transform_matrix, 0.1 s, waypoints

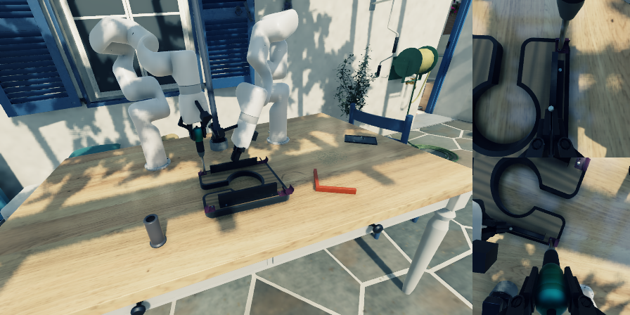R 291 -126 212, 0 0 -100, 27 -96 0, 36. L 310 12 92, 0 -40 -91, -100 0 0, 2. Camera 1072 -184 487, -86 22 -46, 29 95 -8
right matrix: 0.962 0.274 0.003 0.291 0.274 -0.962 -0.004 -0.126 0.001 0.005 -1.000 0.212; gripper: 0.036
left matrix: 0.000 -1.000 0.004 0.310 -0.914 -0.002 -0.405 0.012 0.405 -0.004 -0.914 0.092; gripper: 0.002

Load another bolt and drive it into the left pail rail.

right matrix: 0.962 0.271 0.007 0.290 0.271 -0.962 -0.002 -0.126 0.006 0.004 -1.000 0.222; gripper: 0.000
left matrix: 0.003 -1.000 -0.001 0.310 -0.916 -0.002 -0.401 0.013 0.401 0.002 -0.916 0.096; gripper: 0.000
